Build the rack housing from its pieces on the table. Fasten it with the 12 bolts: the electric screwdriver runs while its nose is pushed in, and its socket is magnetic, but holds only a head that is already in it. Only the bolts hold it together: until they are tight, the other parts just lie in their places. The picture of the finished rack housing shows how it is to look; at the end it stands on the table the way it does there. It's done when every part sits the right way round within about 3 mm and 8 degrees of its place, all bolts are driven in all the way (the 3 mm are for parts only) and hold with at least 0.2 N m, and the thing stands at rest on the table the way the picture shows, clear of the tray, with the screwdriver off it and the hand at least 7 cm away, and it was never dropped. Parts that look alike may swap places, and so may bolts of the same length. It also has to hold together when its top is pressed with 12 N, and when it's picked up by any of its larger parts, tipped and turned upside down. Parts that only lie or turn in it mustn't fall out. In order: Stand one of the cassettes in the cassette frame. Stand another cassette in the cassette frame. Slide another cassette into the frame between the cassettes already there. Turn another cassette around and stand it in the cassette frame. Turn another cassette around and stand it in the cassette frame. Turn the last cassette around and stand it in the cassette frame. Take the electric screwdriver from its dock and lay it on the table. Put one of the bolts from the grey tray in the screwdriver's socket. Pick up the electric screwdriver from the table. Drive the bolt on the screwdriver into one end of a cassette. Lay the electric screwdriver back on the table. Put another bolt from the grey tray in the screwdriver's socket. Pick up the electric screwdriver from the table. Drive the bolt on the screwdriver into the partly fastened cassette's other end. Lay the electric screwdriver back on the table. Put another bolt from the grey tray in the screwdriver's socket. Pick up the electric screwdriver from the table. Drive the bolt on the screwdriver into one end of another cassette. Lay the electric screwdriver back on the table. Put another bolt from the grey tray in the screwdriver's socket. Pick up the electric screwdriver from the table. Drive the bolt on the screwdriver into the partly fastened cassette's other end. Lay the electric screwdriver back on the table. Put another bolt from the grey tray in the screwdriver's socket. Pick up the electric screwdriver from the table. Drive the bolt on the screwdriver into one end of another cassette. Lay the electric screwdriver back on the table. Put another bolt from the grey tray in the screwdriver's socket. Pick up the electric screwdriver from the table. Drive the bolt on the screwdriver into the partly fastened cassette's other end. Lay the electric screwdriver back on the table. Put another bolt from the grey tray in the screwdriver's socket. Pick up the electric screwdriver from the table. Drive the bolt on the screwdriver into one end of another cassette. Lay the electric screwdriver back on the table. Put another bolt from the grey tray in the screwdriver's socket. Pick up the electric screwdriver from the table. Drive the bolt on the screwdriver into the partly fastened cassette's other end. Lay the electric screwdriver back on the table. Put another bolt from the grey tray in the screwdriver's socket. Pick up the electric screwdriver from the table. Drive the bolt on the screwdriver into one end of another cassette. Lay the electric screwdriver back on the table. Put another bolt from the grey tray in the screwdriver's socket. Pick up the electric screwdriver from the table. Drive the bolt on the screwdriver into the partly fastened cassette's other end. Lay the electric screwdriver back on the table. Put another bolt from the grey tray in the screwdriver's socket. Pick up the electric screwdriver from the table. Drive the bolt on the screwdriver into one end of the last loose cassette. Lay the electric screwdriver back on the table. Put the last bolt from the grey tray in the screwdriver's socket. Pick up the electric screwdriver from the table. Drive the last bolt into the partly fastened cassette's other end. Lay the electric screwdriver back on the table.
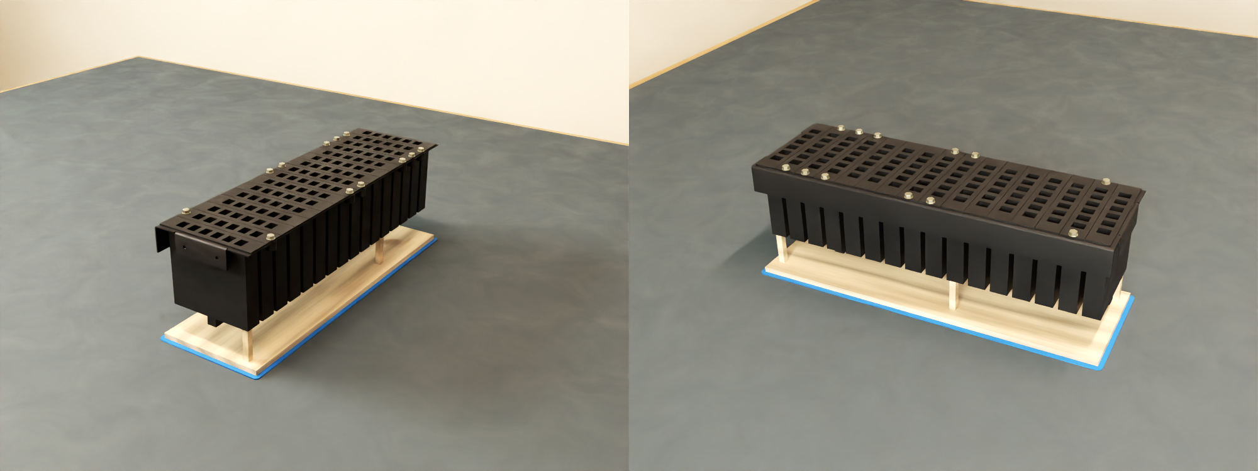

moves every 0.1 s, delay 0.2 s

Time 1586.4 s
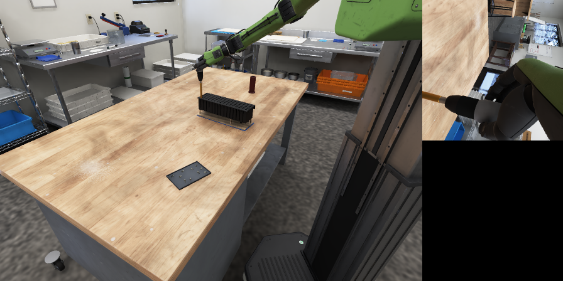C533 R485581550431551552441502419027t516524624i524567626m506566625r490543555e577514507

hold
hold
Rt501520494
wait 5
R501499500t501525492i498485495m500490495
R503499501499500502500t503533488i497481494m499485494
R505500502498500503500t503534487i497481493m499485493
Rt503536486i497479493m499484493
R501501500
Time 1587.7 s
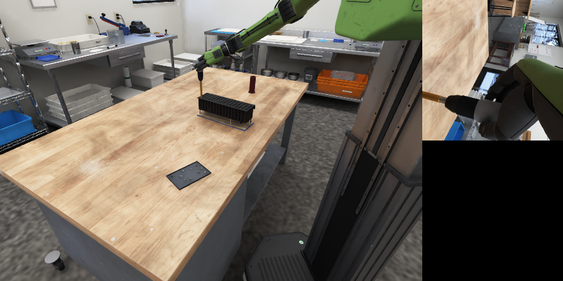C533 R486581550431551551441501419027t516524624i524567626m506565625r490543555e577514507

R499501500500501500500
R499501500
R500502499500501500500
R500502500500501500500
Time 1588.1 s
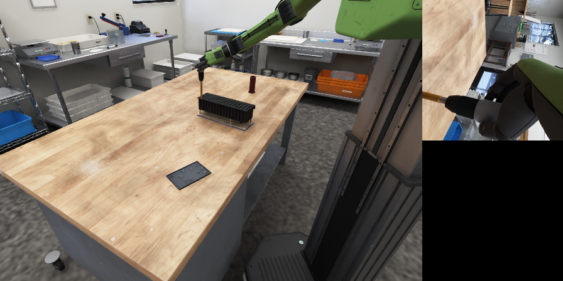C533 R487582551430550551440499420026t515525624i525567626m506565625r490543555e577516506

R500503500
R500504500
hold
R501503501500501500500
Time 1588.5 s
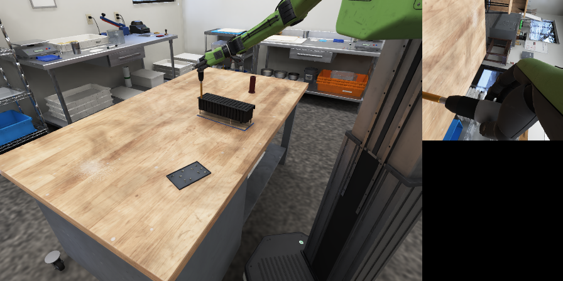C533 R486582551431550552439499421026t515525624i525566626m506565625r490543555e577516505

hold
hold
hold
R500503500t505536485
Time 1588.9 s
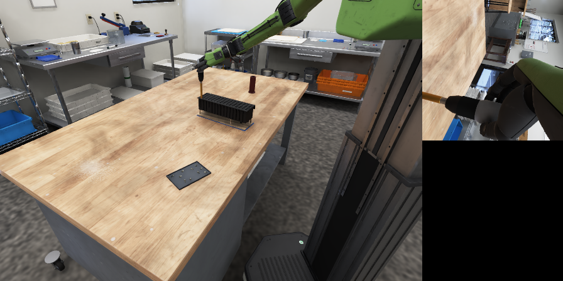C533 R486582551431550553439498421026t514525624i524566626m506565625r490543555e577517505

R500503500500501499500
Rt506536486
R501503501
hold
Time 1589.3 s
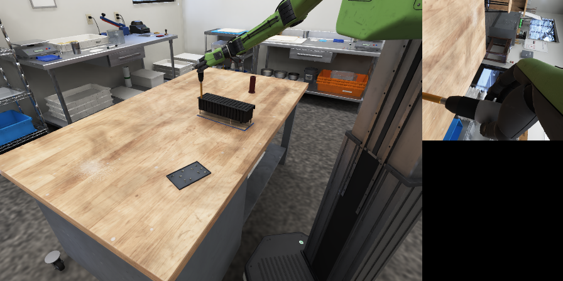C533 R486583551431550553438499421026t514525624i524566626m506565625r490543556e577517505

R501504501
R501504500
hold
R501504501
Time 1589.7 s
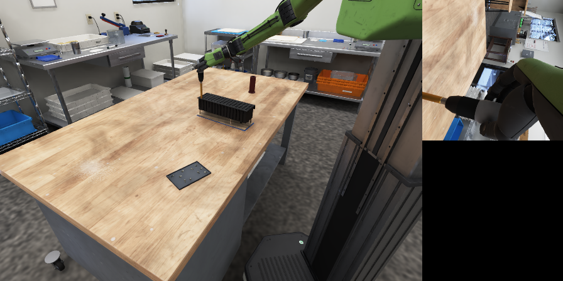C533 R486583551432550553438499422026t514525624i524566626m506565625r490543556e577517505

R501504501500501499500
hold
R501504500500501500500
Rt507536485
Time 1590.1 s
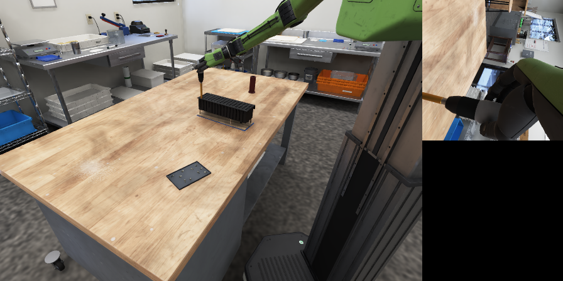C533 R486583551432550553438499422026t514525624i524566626m506565625r490543555e577518505

hold
R502504501
R502505501
hold
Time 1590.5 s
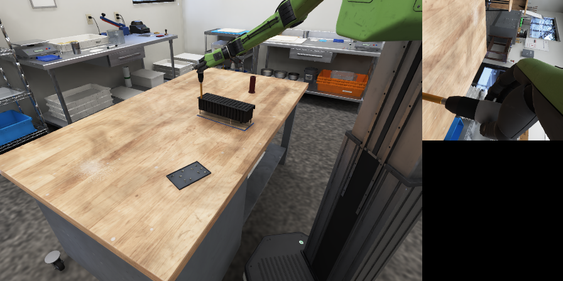C533 R486583550432550554438499422026t514525624i524566626m506565625r490543556e577518505

R501505500500501499500
hold
hold
hold
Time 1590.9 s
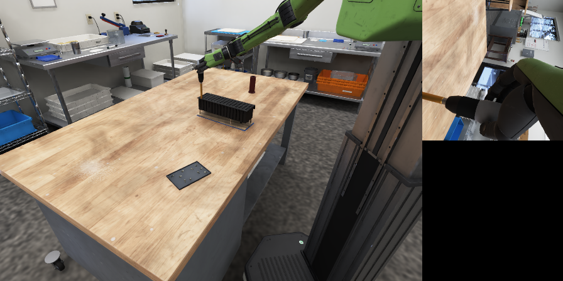C533 R486584550432550554437499422026t514525624i524566626m506565625r490543556e577518505

R502504502
hold
R502504501500501500500
Rt507536486
